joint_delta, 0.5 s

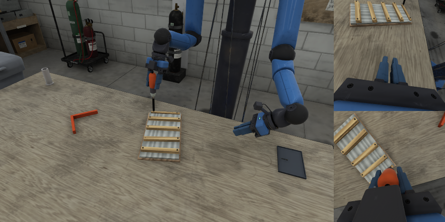R joints 7 -9 120 -1 -90 0, 451 -263 175, 35 -7 -93, -13 -99 2, 39. L joints 16 15 64 49 -95 72, 499 159 85, 0 -77 -63, -100 0 0, 12. Torso joints 762. Base. Camera 1239 183 665, -74 -35 -58, -43 90 1

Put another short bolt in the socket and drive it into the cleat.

R500496487500519501463 L499501497500501500500 B500500500
